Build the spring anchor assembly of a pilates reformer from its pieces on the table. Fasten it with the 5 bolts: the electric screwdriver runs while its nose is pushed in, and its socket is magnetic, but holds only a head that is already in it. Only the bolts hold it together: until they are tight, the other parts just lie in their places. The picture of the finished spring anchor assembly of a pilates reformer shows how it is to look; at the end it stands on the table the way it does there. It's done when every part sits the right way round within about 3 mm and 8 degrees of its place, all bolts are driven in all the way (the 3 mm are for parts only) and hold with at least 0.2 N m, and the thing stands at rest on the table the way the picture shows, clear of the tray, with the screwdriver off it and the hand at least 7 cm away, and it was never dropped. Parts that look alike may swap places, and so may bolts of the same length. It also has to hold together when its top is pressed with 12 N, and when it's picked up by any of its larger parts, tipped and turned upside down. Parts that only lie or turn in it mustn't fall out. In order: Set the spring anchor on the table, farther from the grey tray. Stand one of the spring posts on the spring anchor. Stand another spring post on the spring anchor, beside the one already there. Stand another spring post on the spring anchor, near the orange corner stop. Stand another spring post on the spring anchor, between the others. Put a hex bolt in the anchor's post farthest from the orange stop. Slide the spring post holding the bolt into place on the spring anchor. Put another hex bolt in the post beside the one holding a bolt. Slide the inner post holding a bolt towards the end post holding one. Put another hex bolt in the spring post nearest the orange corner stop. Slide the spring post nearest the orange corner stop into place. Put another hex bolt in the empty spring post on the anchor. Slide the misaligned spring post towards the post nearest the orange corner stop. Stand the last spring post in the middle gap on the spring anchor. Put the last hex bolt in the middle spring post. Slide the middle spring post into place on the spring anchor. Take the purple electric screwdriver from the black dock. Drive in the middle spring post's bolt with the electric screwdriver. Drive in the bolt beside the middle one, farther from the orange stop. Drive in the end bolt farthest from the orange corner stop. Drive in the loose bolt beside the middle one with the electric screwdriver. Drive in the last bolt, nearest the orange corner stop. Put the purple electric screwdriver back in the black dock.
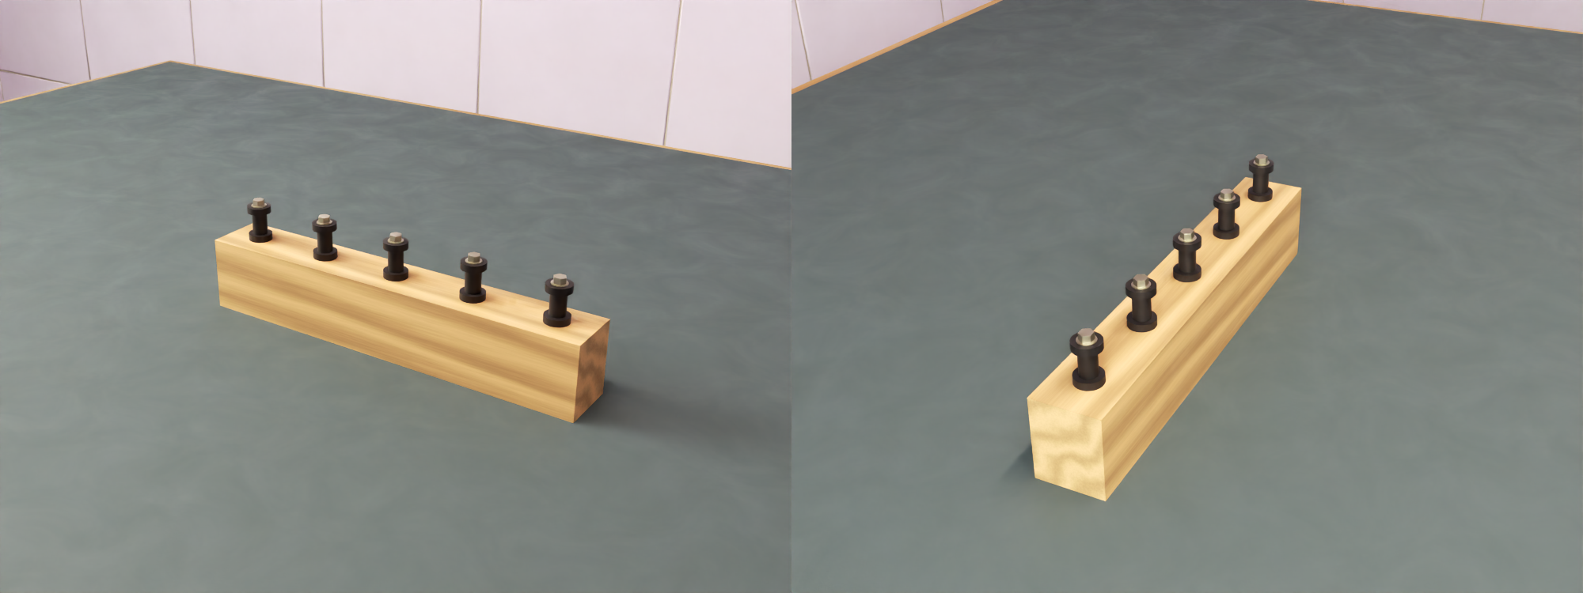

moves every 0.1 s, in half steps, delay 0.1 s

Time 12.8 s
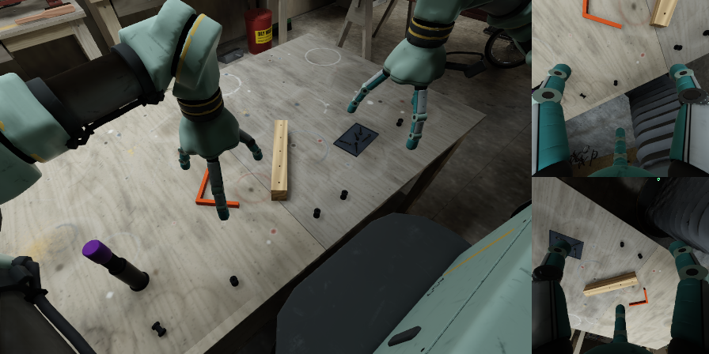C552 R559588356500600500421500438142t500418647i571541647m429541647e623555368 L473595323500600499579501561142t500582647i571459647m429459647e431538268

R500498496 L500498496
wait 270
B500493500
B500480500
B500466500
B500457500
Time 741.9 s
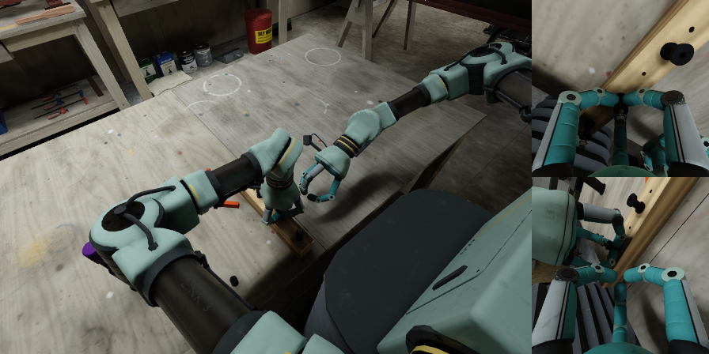C552 R517643345434553447541585533012t500486632i512507633m488507633e620583386 L501651334500600500466500594007t500512632i510494632m490494632e450583286

L509498482
L509498484
L506496486i497502498m503502498
L504496490
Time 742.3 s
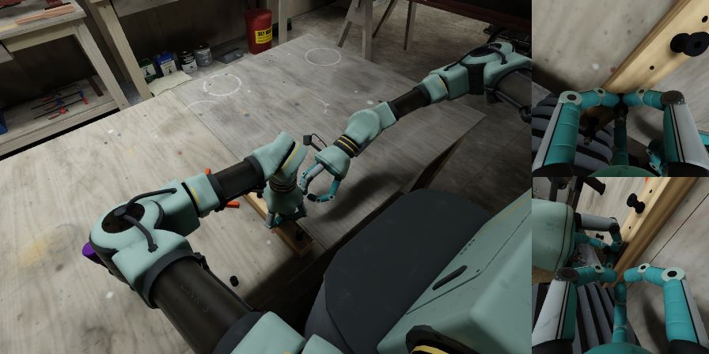C552 R517643345434553447541585532012t500486632i512507633m488507633e620583386 L502651332500600500466500594006t500512632i509495632m491495632e450583286

hold
hold
hold
L500498498
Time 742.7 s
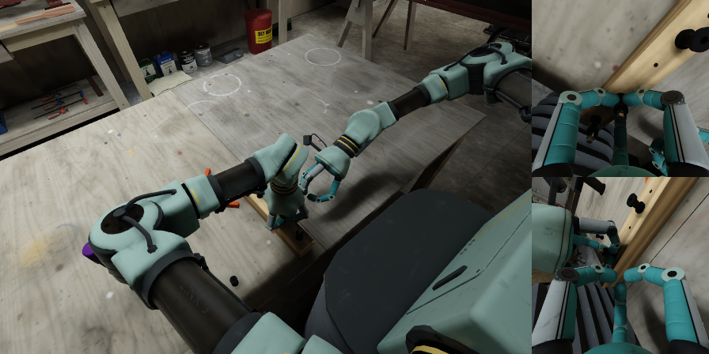C552 R517643345434553447541585532012t500486632i512507633m488507633e620583386 L503651331500600500466500594006t500512632i509495632m491495632e450583286

hold
hold
hold
hold
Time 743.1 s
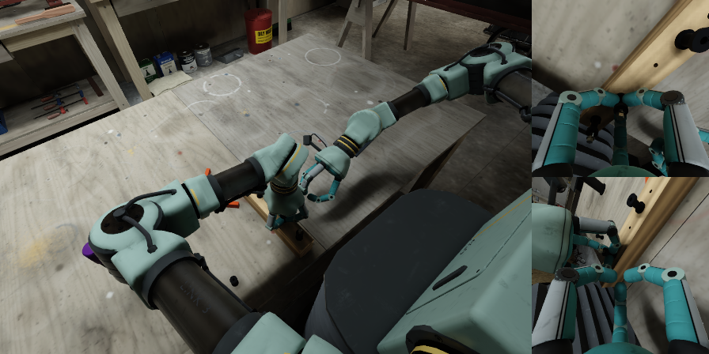C552 R517643345434553447541585533012t500486632i512507633m488507633e620583386 L503651331500600500466500594006t500512632i509495632m491495632e450583286

hold
hold
hold
hold
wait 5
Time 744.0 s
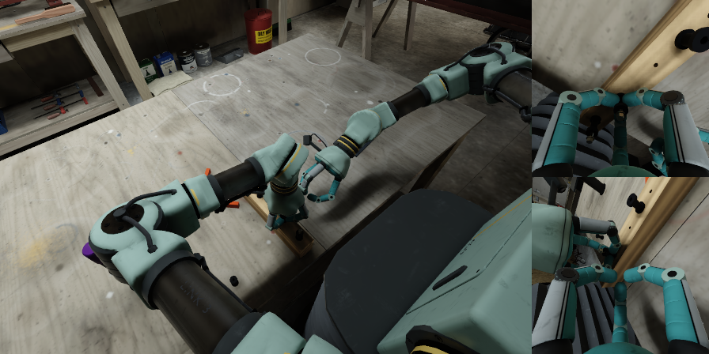C552 R517643345434553447541585533012t500486632i512507633m488507633e620583386 L503651331500600500466500594006t500512632i509495632m491495632e450583286

hold
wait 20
Lt500498499i497501498
Lt500499499i499501499m501501499
Lt500501500i501500500m499500500
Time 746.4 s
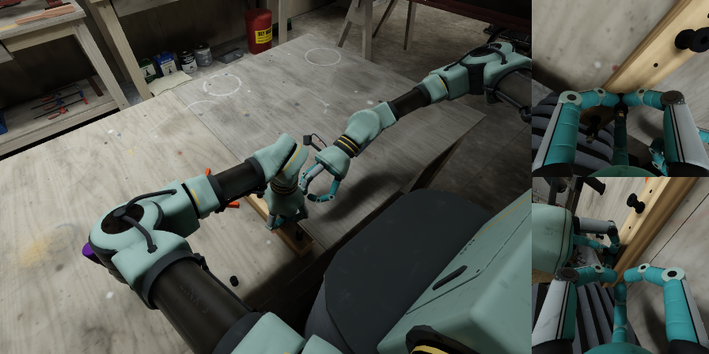C552 R517643345434553447541585533012t500486632i512507633m488507633e620583386 L503651331500600500466500594006t500512632i509495632m491495632e450583286

Lt500502500i502499500m498499500
Lt500503500i503498500m497498500
Lt500504500i504498500m496498500
Lt500507500i507496500m493496500
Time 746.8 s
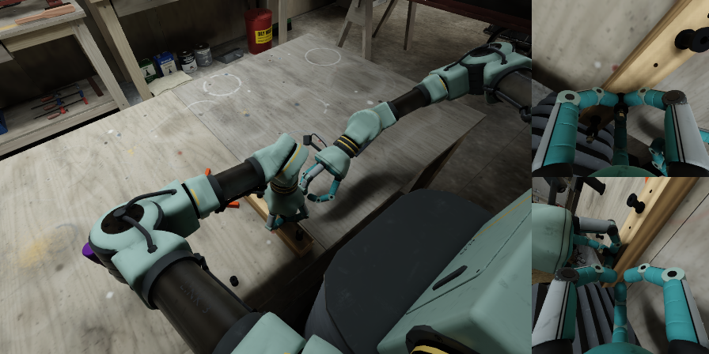C552 R517643345434553447541585533012t500486632i512507633m488507633e620583386 L503651331500600500466500594012t500515632i512494632m488493632e450583286

Li506496501m494496501
Lt500504501
hold
hold
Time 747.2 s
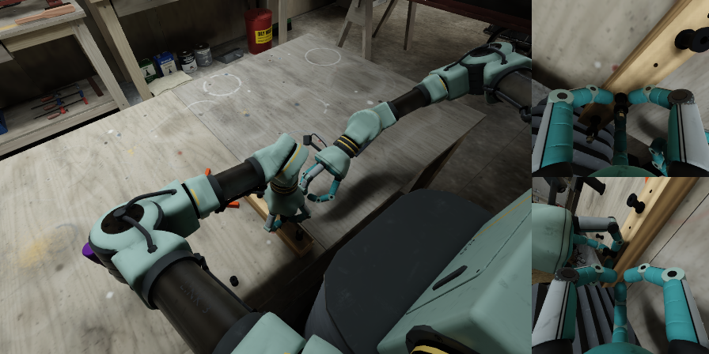C552 R517643345434553447541585532012t500486632i512507633m488507633e620583386 L503651331500600500466500594025t500521633i518490633m482490633e450583286

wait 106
Re506522496
R500498496e512538490
Re518552485
Re519556481
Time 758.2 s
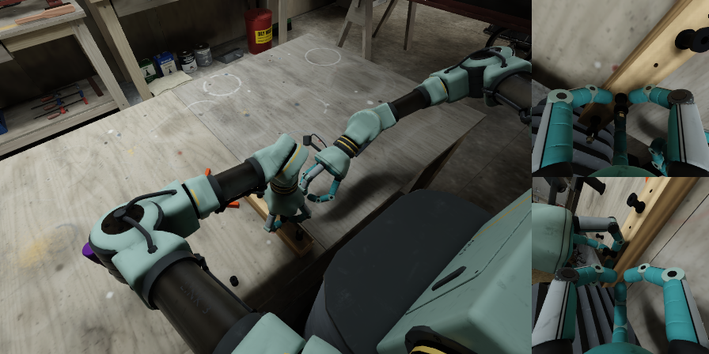C552 R517643344434553447541585533012t500486632i512507633m488507633e621587385 L503651331500600500466500594025t500521633i518490633m482490633e450584286

Re519560479
Re517562477
Re515564475
Re513566472
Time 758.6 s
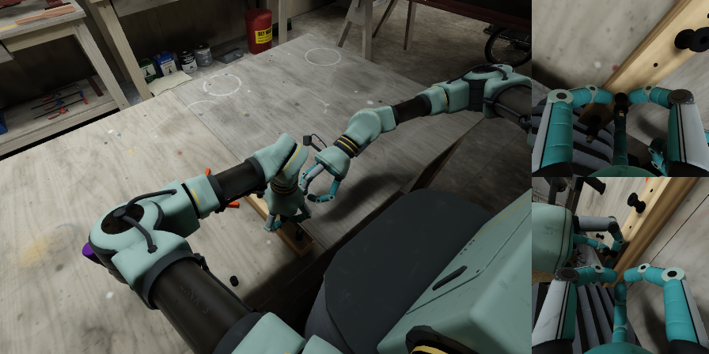C552 R517643344434553447541585533012t500486632i512507633m488507633e624593383 L503651331500600500466500594025t500521633i518490633m482490633e450584286

Re511566470
Re509566468
hold
hold
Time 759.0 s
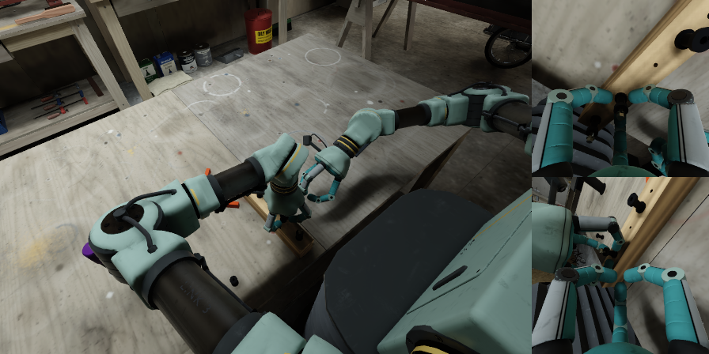C552 R517643344434553447541585533012t500486632i512507633m488507633e626605377 L503651331500600500466500594025t500521633i518490633m482490633e450583286

hold
hold
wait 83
R502496500500500498500t500499500i501500500m499500500 L500496498
R506494508500504492500 L500490498
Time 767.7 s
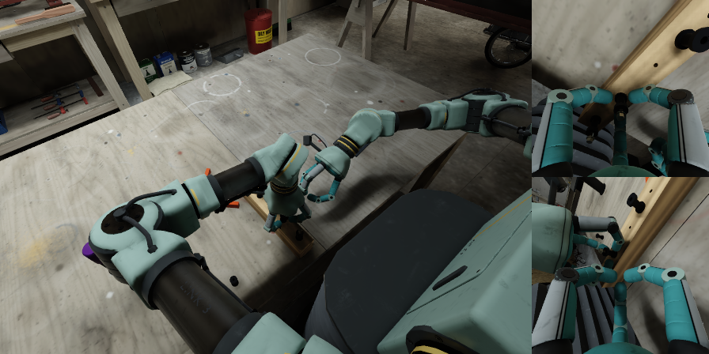C552 R517643344434553447541585533012t500486632i512507633m488507633e626606377 L503651331500600500466500594025t500521633i518490633m482490633e450583286

R513492520499510480500 L500478498
R523490537499520462500t500499500 L502460498
R536486557498528446500 L500446498t500494500i496503500m504503500
R547484574500540432500 L498434500502502500500
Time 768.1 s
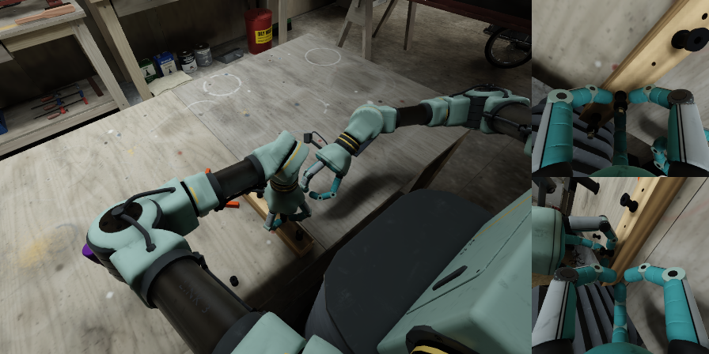C552 R519643347436557449549582530014t500485632i513507633m487507633e627603378 L503649331500600500466500594025t500521633i518490633m482490633e450582286

R553484584501548426500 L488434502504508496500t500494500i496503500m504503500
R557484592503556422500 L474444509512520490500t500499499i498501499m502501499
R559486594507560424500 L457462515519534483500t500497498i495502497m505503497
R559488594509564426500 L437482526529548477500t500495496i492504495m508504495
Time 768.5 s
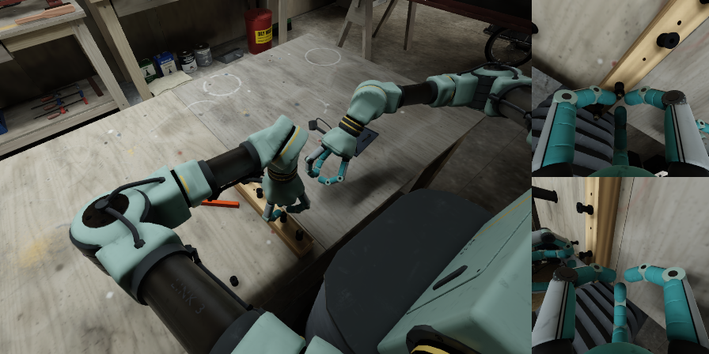C552 R527642359451578461580558515014t500485632i513507633m487507633e626592383 L502640332502600502469499595015t500515633i514493633m486492633e448576285

R557490590510570432500 L421496533539560475500t500494497i491505495m508505495
R551492580508578440500 L407508537549568474500t500501501i502499502m498499502
R544494569502584448500 L401514537555570476500t500503503
R538498557497592458500 L397516540561570480500t500504503
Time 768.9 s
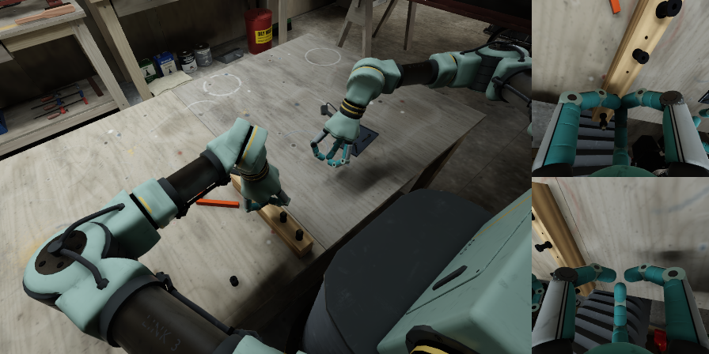C552 R537641376474594479595522479014t500485632i513507633m487507633e623581386 L490639338520596518500482598005t500511630i508495630m491496630e438580267

R534502547491600468500 L397518540565568484500
R529502543489604474500 L397516542568564488500
R527502541489604478500 L399516541570560492500
R525500543489606478500 L403514539570554494500
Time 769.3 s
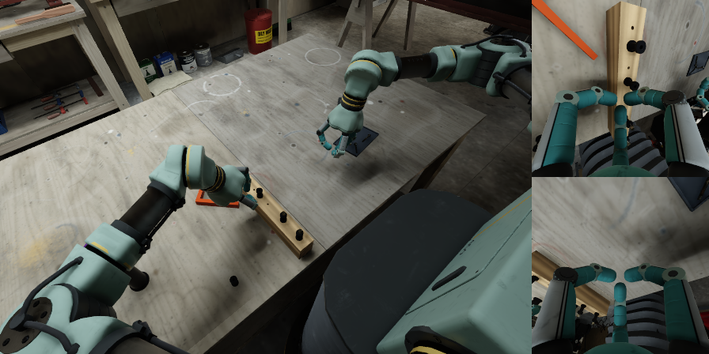C552 R542642384482597486575504433014t500485632i513507633m487507633e623581386 L476641345539584537529450582012t500514633i512493632m488493632e435588254

R525500541489606480500 L413514535566546496500
R527500543489608480500 L433510526554536498500
R529500541489608482500 L455506520540524501500
R529500541491610482500 L474502513524514501500
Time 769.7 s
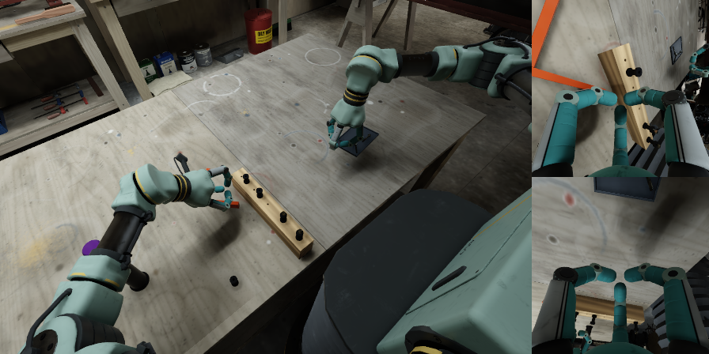C552 R546642390486598489528493404014t500485632i513507633m487507633e625582385 L463643351553568551543427553012t500514633i512493632m488493632e437596251

R529500541491610482500
R527500541493610484500
R527502541493610484500
R527502541495610484500
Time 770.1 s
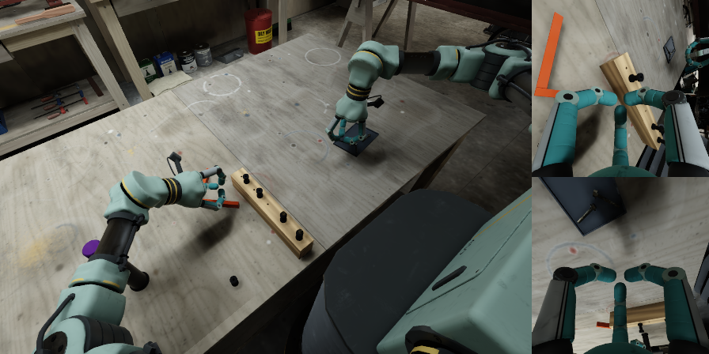C552 R551643397489599492470489405014t500485632i513507633m487507633e626583385 L461643353555565553546424546012t500514633i512493632m488493632e437597251

R529502543496610486500
R529504543498612486500
R531504543498612488500
R529504543500612488500
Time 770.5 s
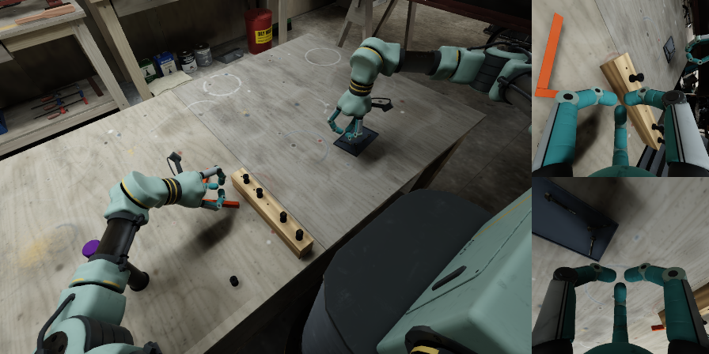C552 R556644404493600494422491438014t500485632i513507633m487507633e627585384 L461643353555565553546424546012t500514633i512493632m488493632e437597251

R529504543500610488500
R529504541502610490500
R527504541502610490500
R527508539504608492500
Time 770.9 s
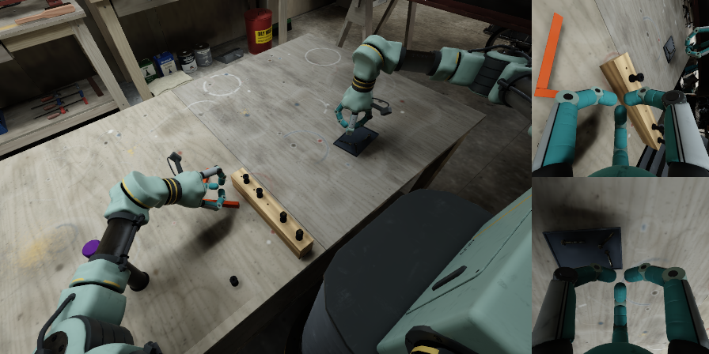C552 R560644410496600497401495484014t500485632i513507633m487507633e627586384 L461643353555565553546424546012t500514633i512493632m488493632e437597251

R525514537502602492500
R521528531502586494500
R517542525502566496500
R511546516502542498500
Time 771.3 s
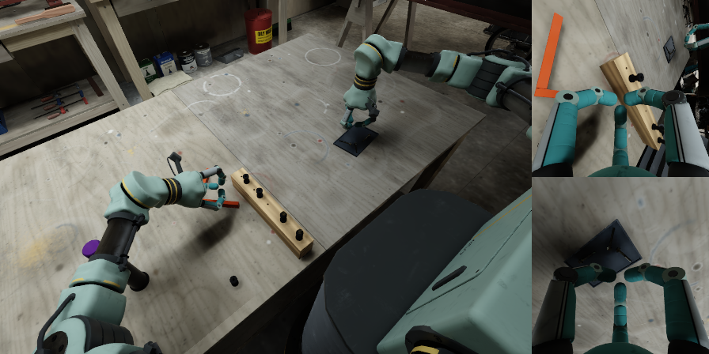C552 R564647416499600499409500542014t500485632i513507633m487507633e626590383 L461643353555565553546424546012t500514633i512493632m488493632e437597251

R506542508
R502528502
hold
hold
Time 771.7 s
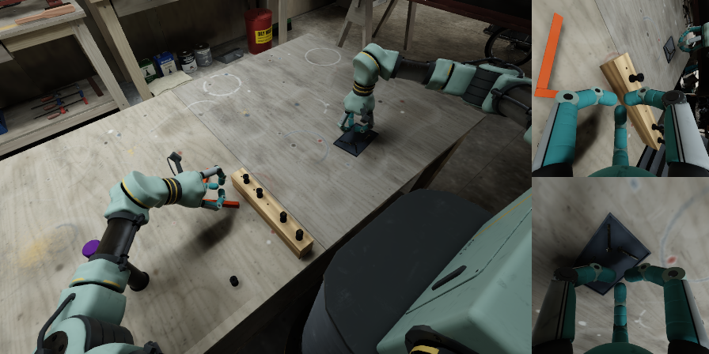C552 R565654418500600500416500554014t500485632i513507633m487507633e626593382 L461643353555565553546424546012t500514633i512493632m488493632e437597251

hold
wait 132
R500500494
R500506486
R499516476502502500500
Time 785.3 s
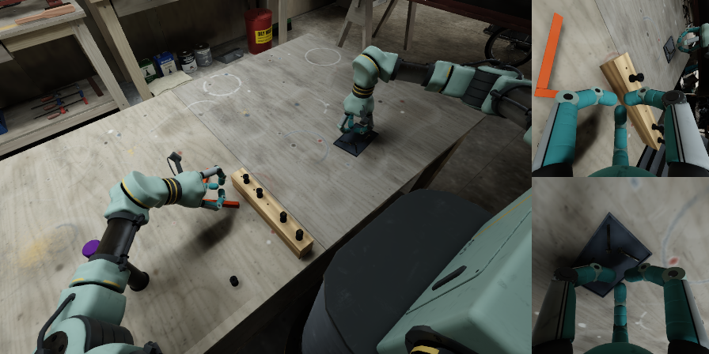C552 R565654418500600500416500554014t500485632i513507633m487507633e626593382 L461643353555565553546424546012t500514633i512493632m488493632e437597251

R499530464
R499540460
R499542464
R499538474500502498500
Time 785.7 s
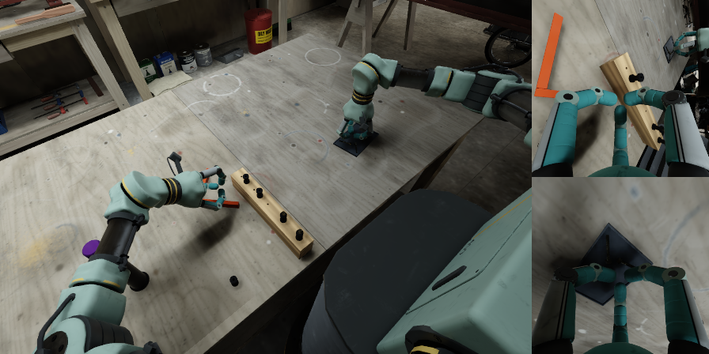C552 R565659413500600501416500554014t500485632i513507633m487507633e628597380 L461643353555565553546424546012t500514633i512493632m488493632e437597251

R500530486500506498500
R498522492500510500500
R498514494500512500500
R498510494
